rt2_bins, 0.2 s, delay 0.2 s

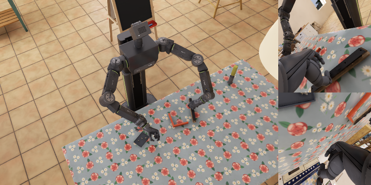R 655 -216 888, 96 -23 -14, 13 85 -51, 12, tips 14 22 91, 14 57 92, 5 36 62, -8 34 56, -18 33 50. L 522 227 822, -2 -5 -100, 45 89 -5, 12, tips 14 -22 91, 14 -57 92, 5 -36 63, -8 -34 55, -18 -33 50. Base. Camera 1315 -608 2513, -55 25 -80, 49 87 -6

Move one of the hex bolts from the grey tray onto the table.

0 120 122 113 181 160 71 216 128 128 128 128 128 128 128 128 128 128 128 128 128 128 128 128 128 128 128 128 128 219 128 128 128 128 128 128 128 128 128 128 128 128 128 128 128 128 128 128
